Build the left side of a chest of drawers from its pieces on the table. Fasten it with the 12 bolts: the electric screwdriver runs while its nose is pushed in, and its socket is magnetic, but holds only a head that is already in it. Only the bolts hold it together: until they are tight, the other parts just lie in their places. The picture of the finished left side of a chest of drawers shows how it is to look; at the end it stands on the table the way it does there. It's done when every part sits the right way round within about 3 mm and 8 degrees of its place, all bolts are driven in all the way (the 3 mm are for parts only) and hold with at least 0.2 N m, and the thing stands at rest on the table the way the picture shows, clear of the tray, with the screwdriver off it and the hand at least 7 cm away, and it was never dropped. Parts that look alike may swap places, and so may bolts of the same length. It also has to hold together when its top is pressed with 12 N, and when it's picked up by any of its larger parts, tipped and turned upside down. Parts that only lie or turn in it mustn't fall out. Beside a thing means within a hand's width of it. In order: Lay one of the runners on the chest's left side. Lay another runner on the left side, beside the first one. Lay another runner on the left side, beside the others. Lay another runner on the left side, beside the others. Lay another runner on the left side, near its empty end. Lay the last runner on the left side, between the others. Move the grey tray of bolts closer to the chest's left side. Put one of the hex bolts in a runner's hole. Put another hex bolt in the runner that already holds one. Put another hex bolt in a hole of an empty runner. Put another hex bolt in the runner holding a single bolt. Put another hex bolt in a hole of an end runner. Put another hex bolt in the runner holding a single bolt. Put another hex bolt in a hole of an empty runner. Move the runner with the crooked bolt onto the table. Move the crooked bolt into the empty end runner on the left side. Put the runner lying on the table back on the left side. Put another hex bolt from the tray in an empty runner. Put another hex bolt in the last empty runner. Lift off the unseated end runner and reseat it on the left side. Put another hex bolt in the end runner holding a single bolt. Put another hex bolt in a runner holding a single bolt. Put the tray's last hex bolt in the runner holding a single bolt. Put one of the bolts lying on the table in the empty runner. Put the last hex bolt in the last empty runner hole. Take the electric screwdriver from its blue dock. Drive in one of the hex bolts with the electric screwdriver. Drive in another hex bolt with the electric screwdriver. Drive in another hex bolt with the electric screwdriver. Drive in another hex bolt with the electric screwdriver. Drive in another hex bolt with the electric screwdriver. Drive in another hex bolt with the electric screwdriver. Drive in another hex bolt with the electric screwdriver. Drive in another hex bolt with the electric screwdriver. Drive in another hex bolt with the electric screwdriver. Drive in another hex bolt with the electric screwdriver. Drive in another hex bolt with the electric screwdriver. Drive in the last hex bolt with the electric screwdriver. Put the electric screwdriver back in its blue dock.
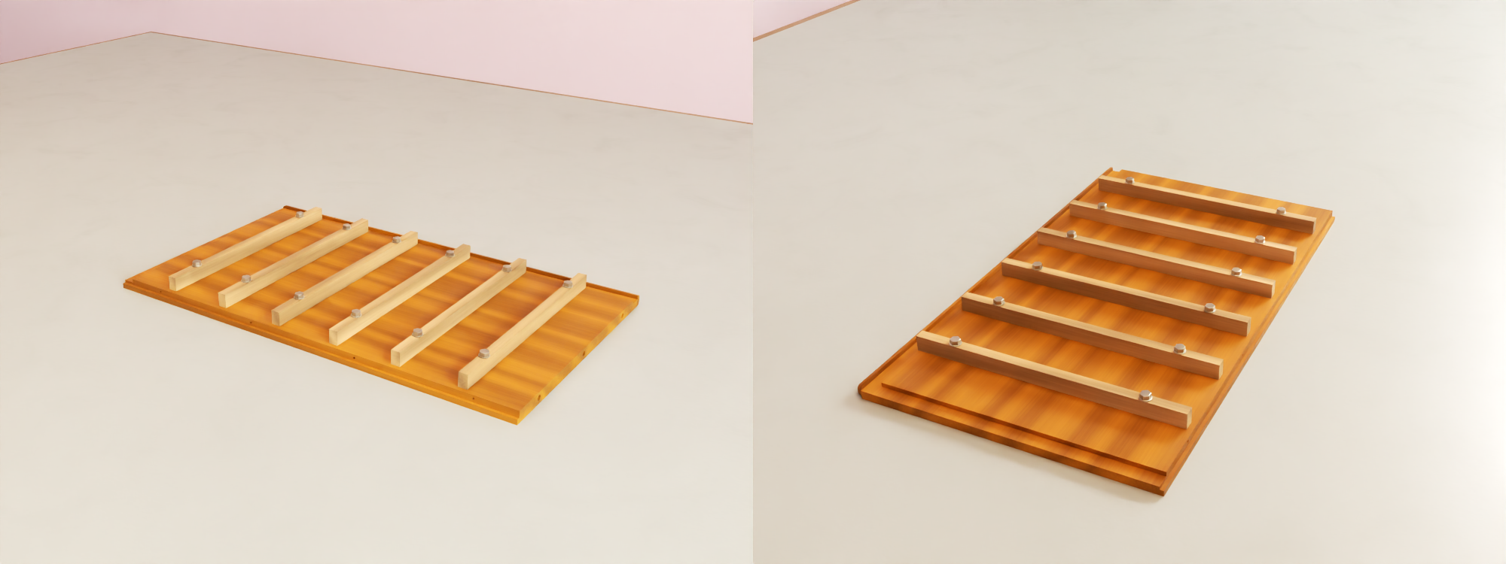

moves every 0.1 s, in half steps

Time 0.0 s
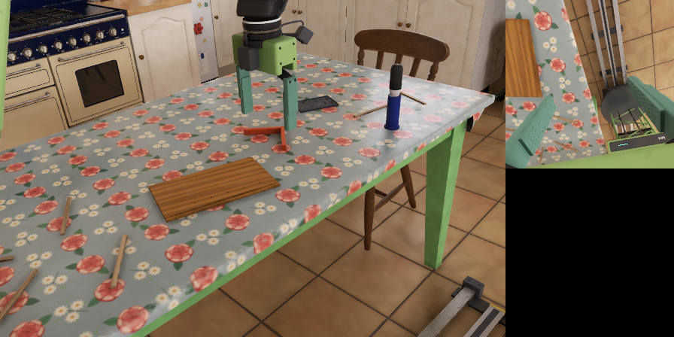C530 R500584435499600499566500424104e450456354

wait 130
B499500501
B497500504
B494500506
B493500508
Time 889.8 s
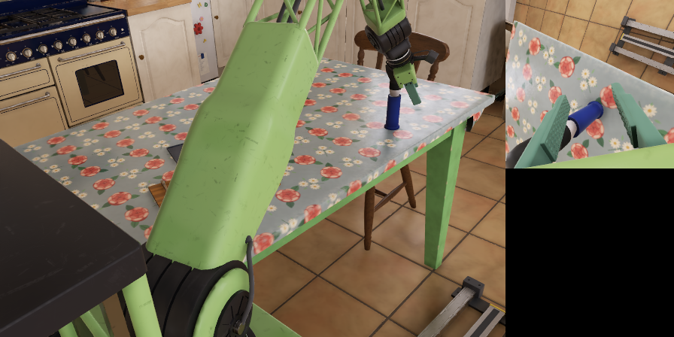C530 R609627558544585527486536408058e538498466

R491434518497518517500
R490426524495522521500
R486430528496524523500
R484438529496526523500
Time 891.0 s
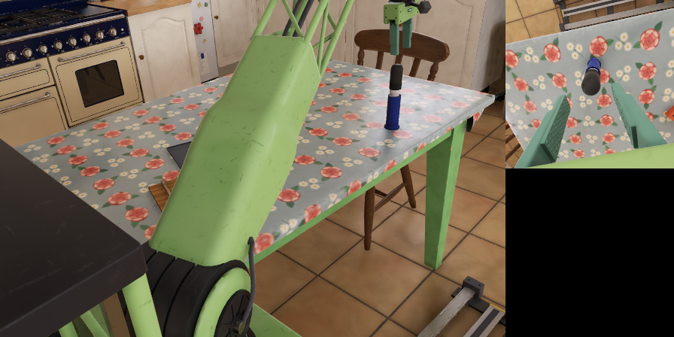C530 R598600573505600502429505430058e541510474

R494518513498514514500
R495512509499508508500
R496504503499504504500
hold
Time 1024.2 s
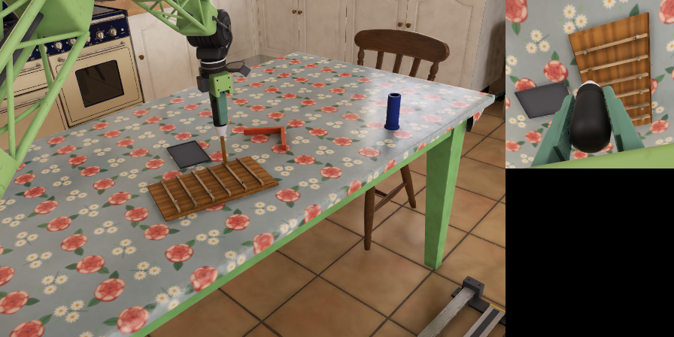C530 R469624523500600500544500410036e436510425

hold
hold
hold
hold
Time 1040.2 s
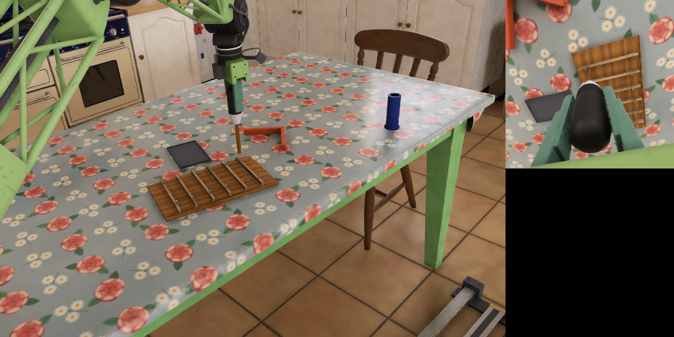C530 R479617525499600501544501410036e441513424

R492516515
R496516513
R497512507
R500504500
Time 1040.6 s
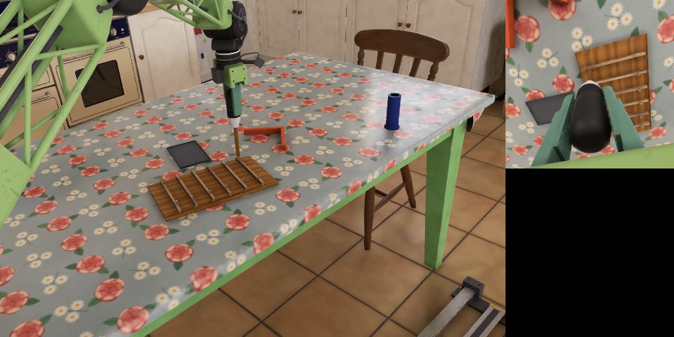C530 R478621528499600501544501410036e441516427

R500500500
hold
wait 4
R500500500
R502504500
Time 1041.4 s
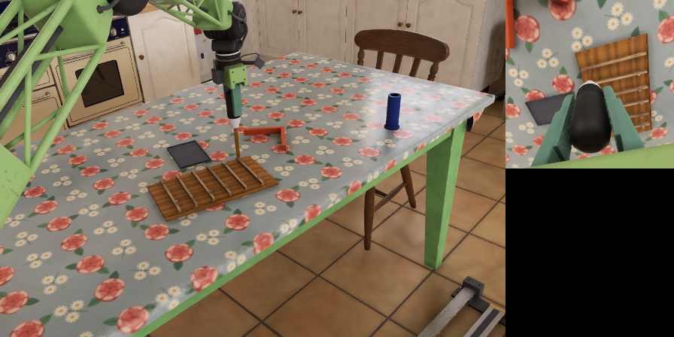C530 R478621528500600501544501410036e441516427

R502506500
R500504500
hold
R500502502
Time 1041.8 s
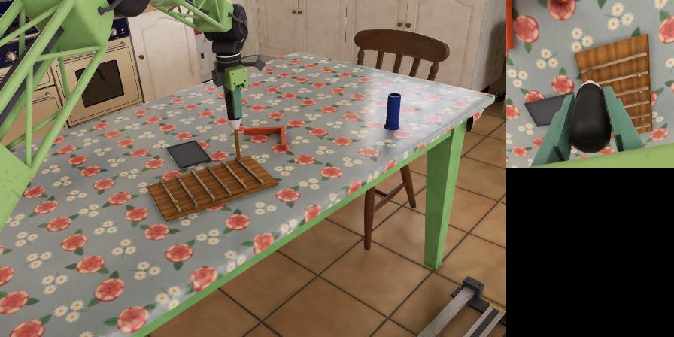C530 R478622528500600501544501410036e441517427

R502500502
hold
R502498500
hold
hold
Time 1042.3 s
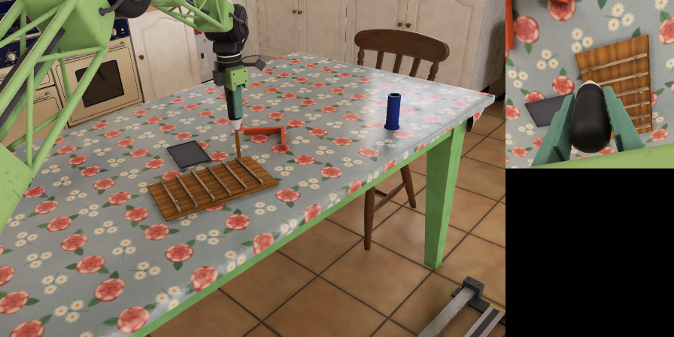C530 R479622528499600501544501410036e442517427

R502498502
hold
hold
hold
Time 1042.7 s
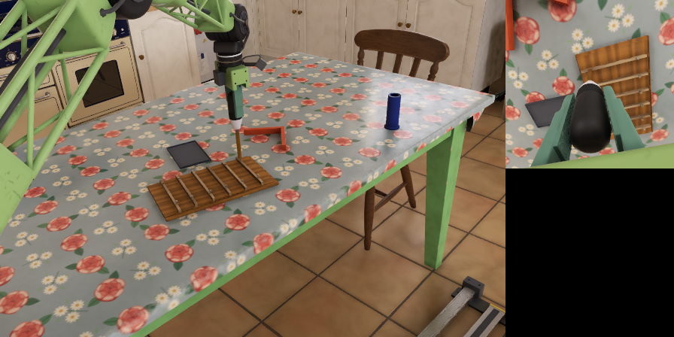C530 R479622529499600501544501410036e442517427

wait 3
R500500500
R500506500
R500510500
R500514500
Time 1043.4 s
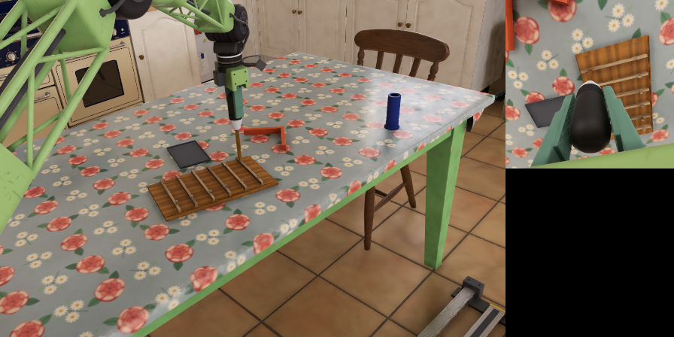C530 R479623529500600501544501410036e442518427

hold
R498510500
R498510498
R498512500
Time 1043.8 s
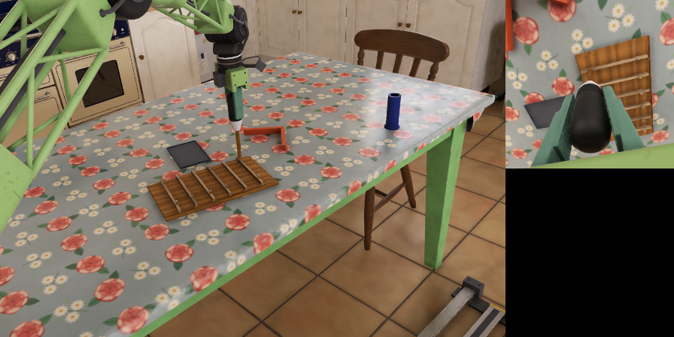C530 R479623528500600501544501410036e442518428

R500512500500500500500
hold
hold
hold
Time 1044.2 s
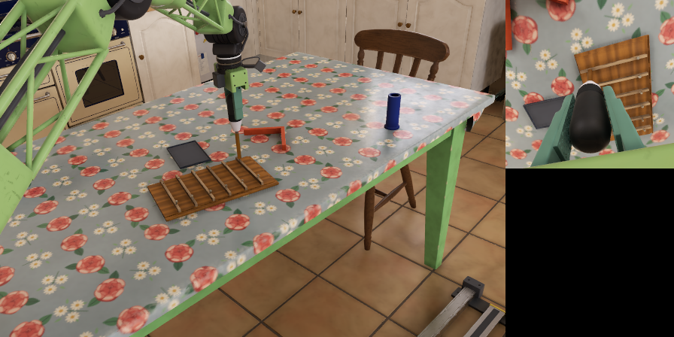C530 R479624528500600500544500410036e441518428

hold
R500512502
hold
hold
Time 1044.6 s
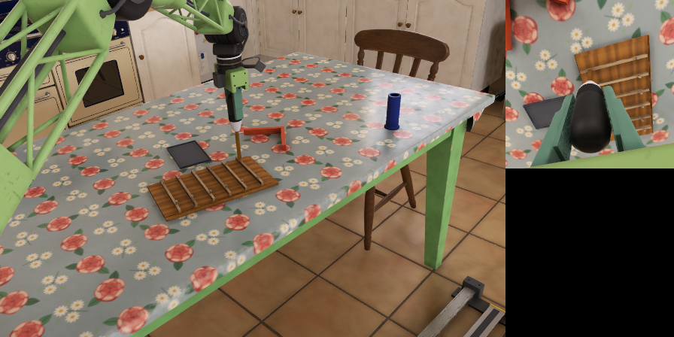C530 R479624528500600500544500410036e441518428

hold
hold
R500512502
hold
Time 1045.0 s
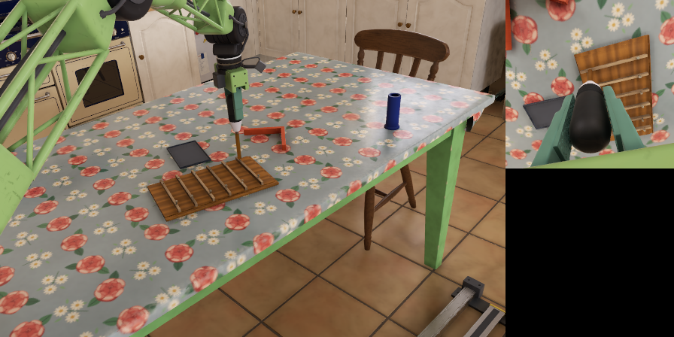C530 R479624528500600500544500410036e441518428

hold
hold
hold
hold
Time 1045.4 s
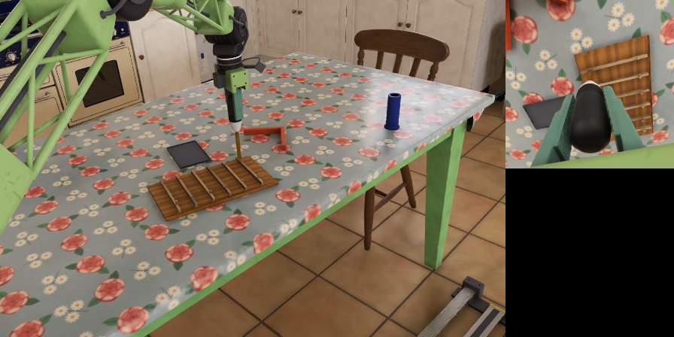C530 R479624528500600500544500410036e442518428

hold
hold
R500514500
R500518500
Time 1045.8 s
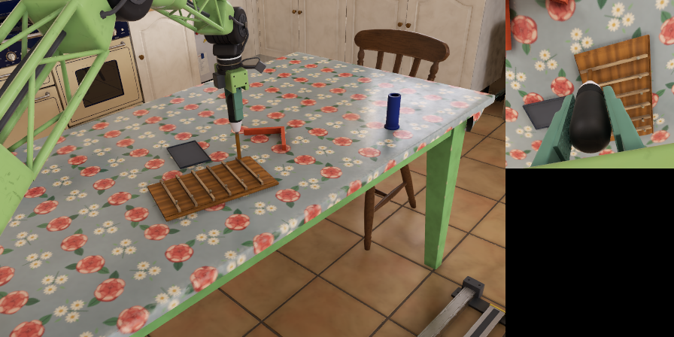C530 R479624528500600500544500410036e442518428

R502520502
R502522502
R500524502
hold
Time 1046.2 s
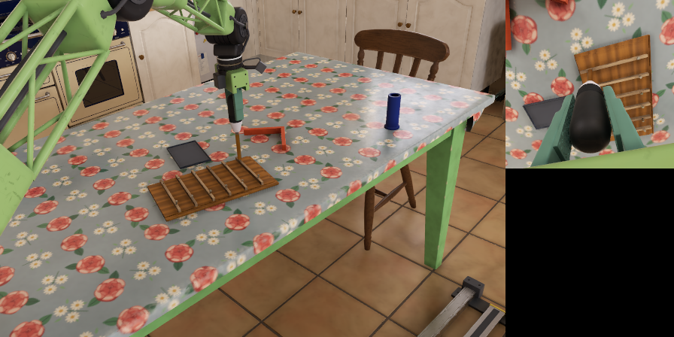C530 R479624528500600500544501410036e442518428

R500526502
hold
hold
hold
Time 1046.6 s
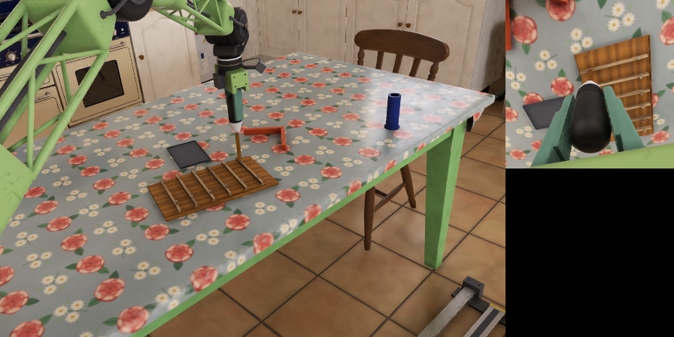C530 R479624528500600500544500410036e442519428

hold
R500526502
hold
hold
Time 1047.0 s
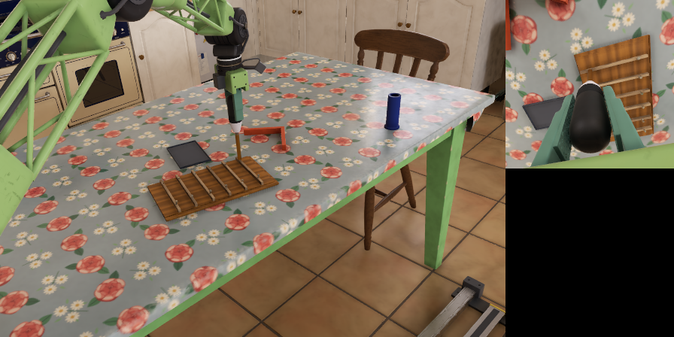C530 R479625528500600500544500410036e442519428

hold
R500526502
hold
hold
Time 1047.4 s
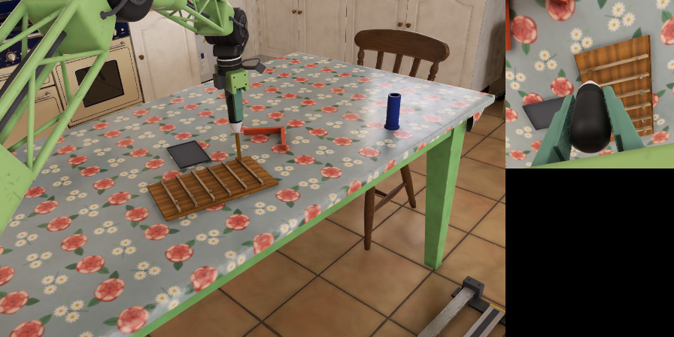C530 R479625528500600500544500410036e442519428

hold
R500526502
hold
hold
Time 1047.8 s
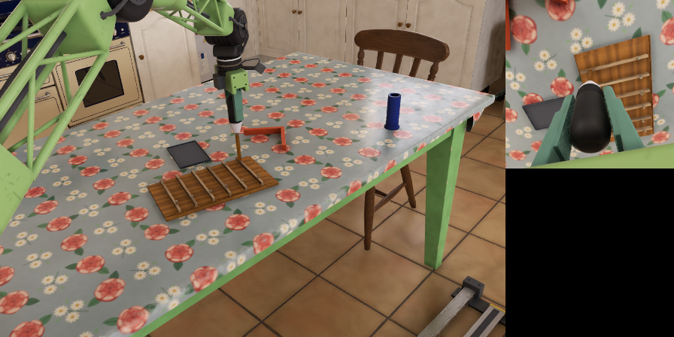C530 R479625528500600500544500410036e442519428

hold
R502526502
hold
hold
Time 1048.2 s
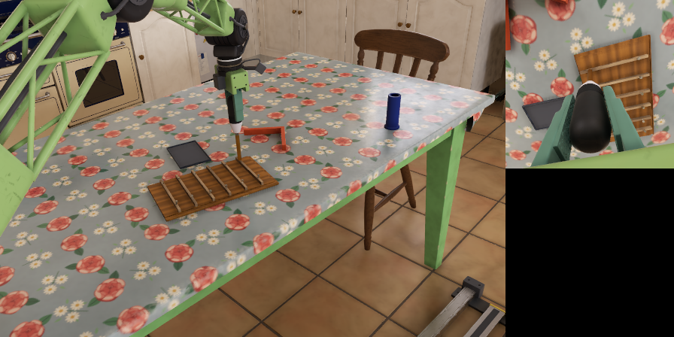C530 R479625528500600500544500410036e442519428

R500526502
hold
hold
hold
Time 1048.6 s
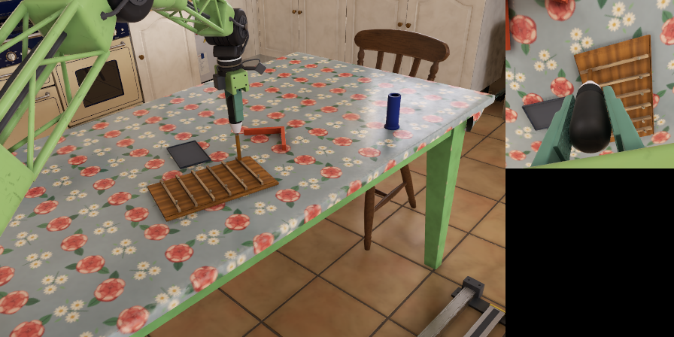C530 R479625528500600500544500410036e442519428

hold
R500526502
hold
hold
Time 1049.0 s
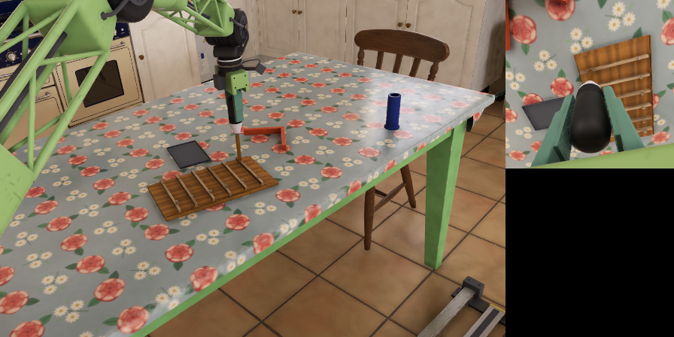C530 R479625528500600500544500410036e442519428

hold
hold
hold
hold
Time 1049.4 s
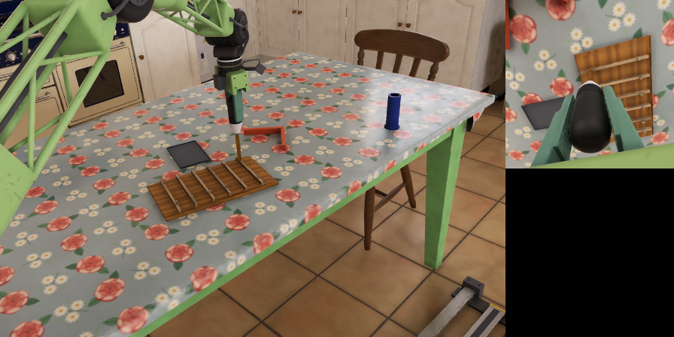C530 R479625528500600500545500410036e442519428

hold
hold
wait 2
R504522497502500502500
R505520493507500503500
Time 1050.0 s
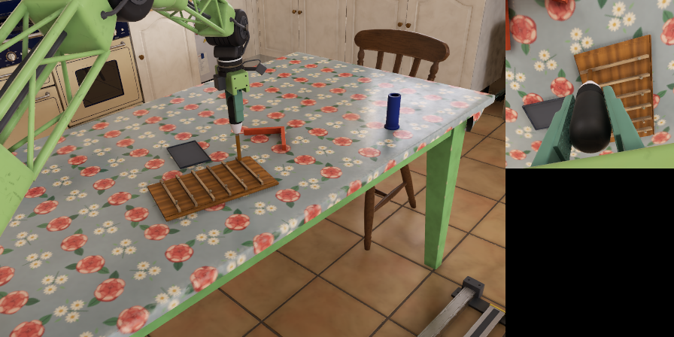C530 R479625528499600501544501410036e442519428

R510518484513500506500
R513516478515500506500
R514514473517500507500
R514514472517502507500
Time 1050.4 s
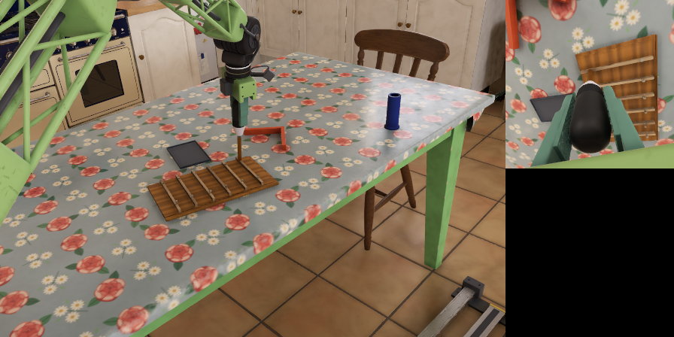C530 R481626524491598517543519412036e446510421

R514514472515500506500
R514512472515500506500
R512512474511500506500
R510510474509500503500
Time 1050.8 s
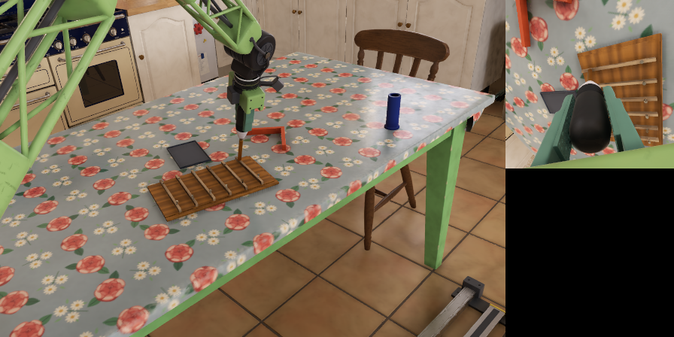C530 R483626519484594531541535416036e451503414

R505508483502500500500
R503500491498500498500
R500496498
R500488500
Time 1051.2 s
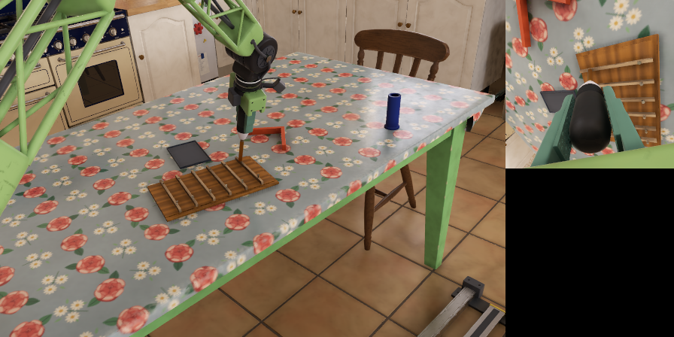C530 R484626517484593532541536416036e452501412

R501478496496500499500
R503468491491500495500
R505466481482500491500
R509472470476500488500
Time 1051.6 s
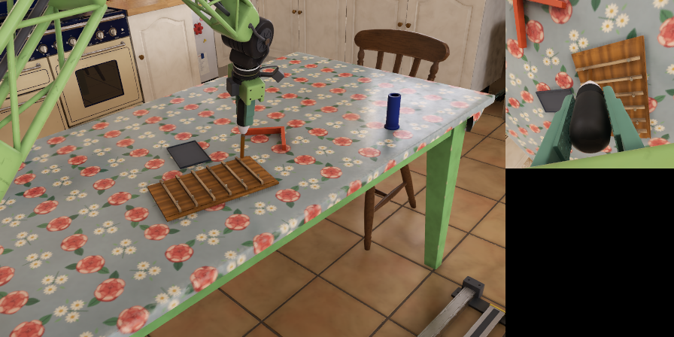C530 R485620515489596524542526413036e450499411

R516478463470500487500
R520482458467500485500
R517490465473500486500
R512496474480500491500
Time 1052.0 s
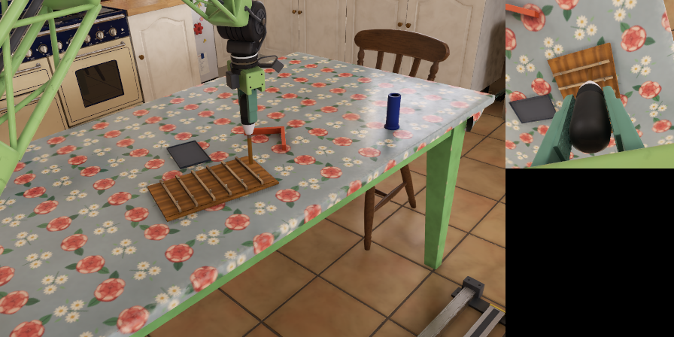C530 R489617507498600504544504410036e447499412

R508496485489500496500
hold
hold
hold
hold
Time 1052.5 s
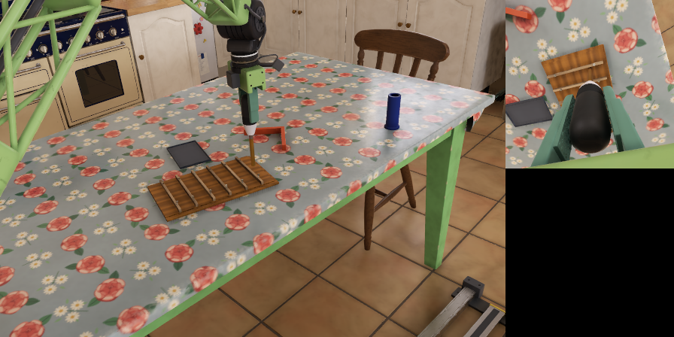C530 R489617506499600501544501410036e447499412

hold
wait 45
R502502498
R505506495
R511512492
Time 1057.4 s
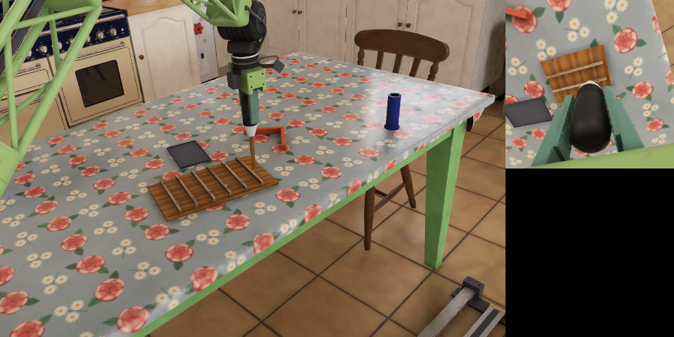C530 R490617505499600501544501410036e447499412

R515518490
R513518492500500498500
R507514495
R502510498
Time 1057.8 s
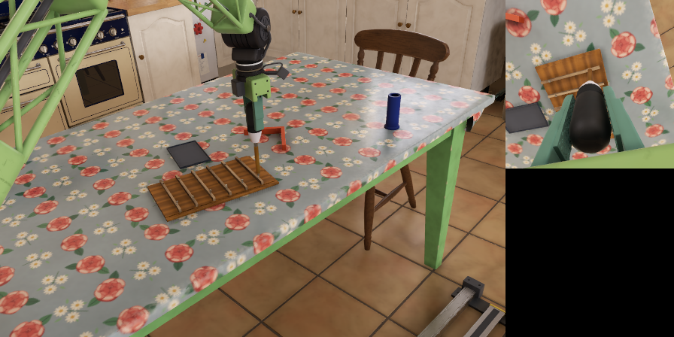C530 R492621504500600500544500410036e449501413

R500508500
R498504500
R498502498
R498504498
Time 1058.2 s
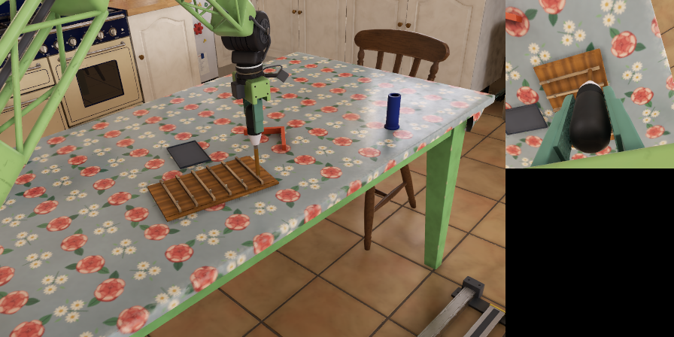C530 R492623503500600500544500410036e449501413

R498506498
R498510498
R498512500
R498514500
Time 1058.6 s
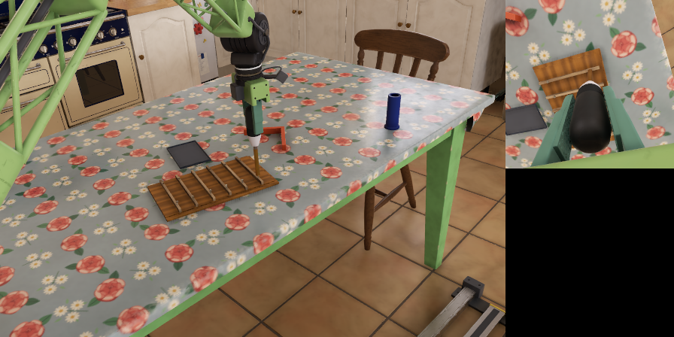C530 R491623503500600500544500410036e449501413

R498514500
R498512500
hold
hold
